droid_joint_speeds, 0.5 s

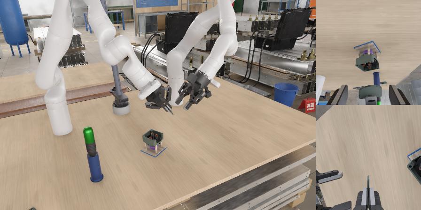R joints 50 29 28 106 -66 50 6, 430 69 193, 1 59 -81, -22 -79 -57, 2. L joints -43 38 -53 118 -26 37 -73, 425 152 188, 1 -70 -71, 100 1 0, 60. Camera 1184 -330 605, -82 39 -43, 45 89 -3

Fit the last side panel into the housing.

[0.52, 0.22, 0.72, -0.22, 0.26, 0.33, -0.93, 1.00, 0.00, 0.00, 0.00, 0.00, 0.00, 0.00, 0.00, 0.29]
